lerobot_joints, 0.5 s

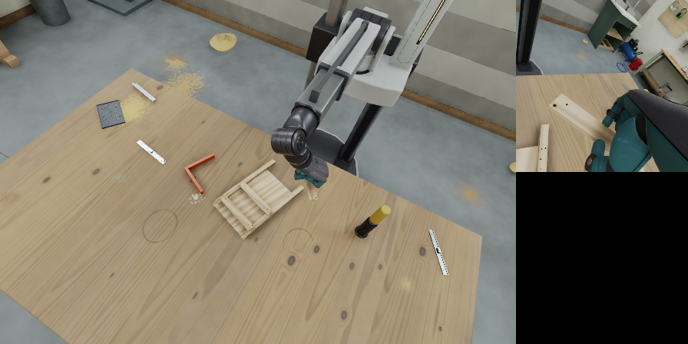R joints 2 90 151 30 -107 -119, 619 62 197, 5 -3 -100, -52 85 -5, 5, tips 18 29 104, 18 66 105, 7 33 75, -8 30 68, -17 31 61. Torso joints 660. Base. Camera 1122 92 943, -50 -21 -84, -48 87 7
{"j1.pos": 1.8, "j2.pos": 90.2, "j3.pos": 150.8, "j4.pos": 30.0, "j5.pos": -107.1, "j6.pos": -119.1, "grip.pos": 6, "thumb_x.pos": 18.0, "thumb_y.pos": 29.1, "thumb_z.pos": 103.7, "index_x.pos": 18.2, "index_y.pos": 66.0, "index_z.pos": 105.4, "middle_x.pos": 6.9, "middle_y.pos": 33.0, "middle_z.pos": 75.4, "ring_x.pos": -7.9, "ring_y.pos": 29.6, "ring_z.pos": 68.3, "little_x.pos": -16.9, "little_y.pos": 30.6, "little_z.pos": 60.9, "t1.pos": 660.0, "forward.pos": 0.0, "left.pos": 0.0, "turn_left.pos": 0.0}

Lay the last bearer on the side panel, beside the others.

{"j1.pos": 4.7, "j2.pos": 84.1, "j3.pos": 169.8, "j4.pos": 18.6, "j5.pos": -112.4, "j6.pos": -144.6, "grip.pos": 2, "thumb_x.pos": 17.4, "thumb_y.pos": 31.1, "thumb_z.pos": 102.8, "index_x.pos": 18.7, "index_y.pos": 62.2, "index_z.pos": 104.0, "middle_x.pos": 6.8, "middle_y.pos": 33.0, "middle_z.pos": 75.2, "ring_x.pos": -8.1, "ring_y.pos": 29.8, "ring_z.pos": 67.3, "little_x.pos": -16.6, "little_y.pos": 30.6, "little_z.pos": 61.4, "t1.pos": 660.0, "forward.pos": 0.0, "left.pos": -0.2, "turn_left.pos": 0.0}
